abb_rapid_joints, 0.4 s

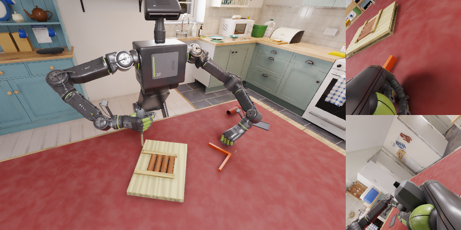R joints 29 82 -60 115 15 42 136, 356 -179 246, -26 97 2, 96 26 5, 0, tips 15 51 122, 16 60 124, 6 43 78, -10 38 74, -22 35 71. L joints 50 41 -60 68 101 -74 -86, 486 227 -5, 0 0 -100, 14 99 0, 0, tips 18 -40 105, 19 -53 107, 6 -45 65, -10 -42 58, -22 -41 52. Torso joints 402. Base. Camera 946 -368 681, -72 37 -58, 43 90 3
T_ROB_R: MoveAbsJ [28.7,81.5,-60.1,114.6,14.7,41.9,135.8], vmax, fine, tool0;
T_ROB_R: g_MoveTo 0.0;
T_ROB_R: Set_thumb [14.8,50.5,122.2];
T_ROB_R: Set_index [16.3,60.4,123.8];
T_ROB_R: Set_middle [5.8,42.7,78.2];
T_ROB_R: Set_ring [-9.6,37.8,74.1];
T_ROB_R: Set_little [-22.0,35.5,70.5];
T_ROB_L: MoveAbsJ [50.5,41.3,-60.4,67.6,100.5,-74.4,-85.5], vmax, fine, tool0;
T_ROB_L: g_MoveTo 0.0;
T_ROB_L: Set_thumb [17.9,-39.8,105.3];
T_ROB_L: Set_index [19.1,-52.9,106.8];
T_ROB_L: Set_middle [6.3,-44.7,65.2];
T_ROB_L: Set_ring [-10.0,-42.1,57.8];
T_ROB_L: Set_little [-21.8,-41.2,52.4];
Set_torso [402.2];
Set_base [0.0,0.0,0.0];

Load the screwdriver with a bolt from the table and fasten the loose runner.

T_ROB_R: MoveAbsJ [28.9,81.8,-60.1,114.8,14.4,41.7,135.9], vmax, fine, tool0;
T_ROB_R: g_MoveTo 0.4;
T_ROB_R: Set_thumb [16.5,64.0,116.6];
T_ROB_R: Set_index [17.9,49.1,119.7];
T_ROB_R: Set_middle [5.9,42.1,73.0];
T_ROB_R: Set_ring [-9.8,40.3,66.3];
T_ROB_R: Set_little [-20.7,39.1,59.8];
T_ROB_L: MoveAbsJ [50.9,41.9,-60.1,68.8,100.6,-74.9,-84.6], vmax, fine, tool0;
T_ROB_L: Set_thumb [17.9,-42.8,103.6];
T_ROB_L: Set_index [19.1,-51.1,106.6];
T_ROB_L: Set_middle [6.3,-43.7,67.2];
T_ROB_L: Set_ring [-10.0,-42.1,59.8];
T_ROB_L: Set_little [-20.8,-40.2,54.5];
Set_base [0.0,-0.2,0.0];
